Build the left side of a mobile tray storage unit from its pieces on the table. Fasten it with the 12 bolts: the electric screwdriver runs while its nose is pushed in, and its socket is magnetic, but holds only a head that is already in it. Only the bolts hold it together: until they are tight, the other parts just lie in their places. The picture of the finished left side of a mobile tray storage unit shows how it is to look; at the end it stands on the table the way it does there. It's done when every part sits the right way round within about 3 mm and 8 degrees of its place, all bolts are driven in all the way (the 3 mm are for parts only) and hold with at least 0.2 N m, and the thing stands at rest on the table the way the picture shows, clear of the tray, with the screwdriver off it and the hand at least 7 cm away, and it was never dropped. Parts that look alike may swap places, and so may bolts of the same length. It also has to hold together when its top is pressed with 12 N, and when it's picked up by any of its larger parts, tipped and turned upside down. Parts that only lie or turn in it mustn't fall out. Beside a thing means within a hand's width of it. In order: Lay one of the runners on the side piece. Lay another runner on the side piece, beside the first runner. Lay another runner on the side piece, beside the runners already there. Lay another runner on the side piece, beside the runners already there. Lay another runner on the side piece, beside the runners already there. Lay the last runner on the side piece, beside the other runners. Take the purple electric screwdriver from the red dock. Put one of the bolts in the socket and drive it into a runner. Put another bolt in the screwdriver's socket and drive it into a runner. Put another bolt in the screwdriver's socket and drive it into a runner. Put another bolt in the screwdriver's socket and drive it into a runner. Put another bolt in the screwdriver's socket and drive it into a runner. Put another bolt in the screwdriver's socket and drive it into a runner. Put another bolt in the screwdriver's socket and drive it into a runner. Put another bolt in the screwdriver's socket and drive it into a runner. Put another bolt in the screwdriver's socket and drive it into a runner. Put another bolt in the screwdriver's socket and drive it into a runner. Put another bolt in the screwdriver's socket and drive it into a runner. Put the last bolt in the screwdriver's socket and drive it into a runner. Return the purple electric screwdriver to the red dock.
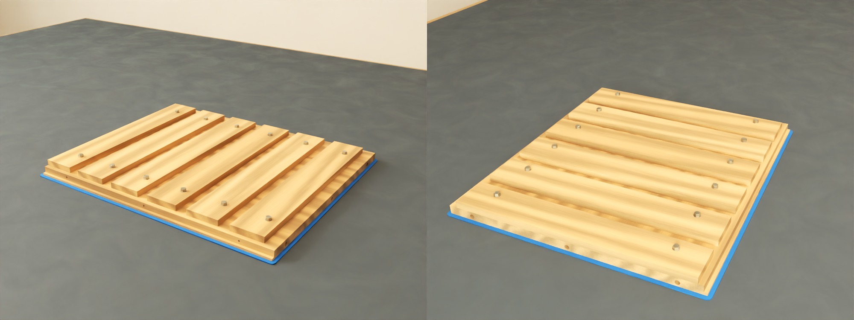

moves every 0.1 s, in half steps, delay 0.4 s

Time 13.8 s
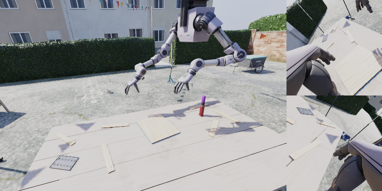C524 R465621536500600500404500473096t515488623i526605624m505606625r484606622l460602603e543542598 L567599484500600500596500527096t515512623i526395624m505394625r484394622l460398603e671543502

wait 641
Rm500499500
Rm500485500r501492501l500499501
Rm500453485r503462496l504480506
Rm500445465r505438470l511449497
Ri500499500m500458453r504447450l512439470
Rm500482464r502472454l508459452
Rr500495473l502485463
Ri500501500
Rr500501495l500500495
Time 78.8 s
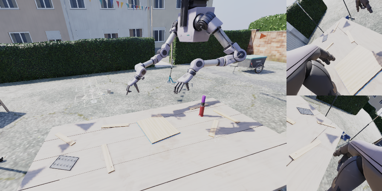C524 R465621536500600500404500473074t515488623i526605625m505549592r489545594l471551600e543542598 L567599484500600500596500527096t515512623i526395624m505394625r484394622l460398603e671543502

Rm500500499l500501496
hold
R498500501
R492502508499502506500
R481504520497506512500
